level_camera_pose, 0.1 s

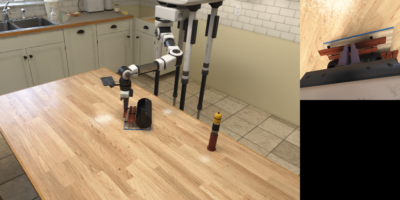R -119 801 1306, 0 100 1, 1 -1 100, 7. Base. Camera 891, 2 50 87, 100 -4 0
R470700577500600501501499600007 B500500500

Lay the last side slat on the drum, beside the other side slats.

R471703575500600500502500600004
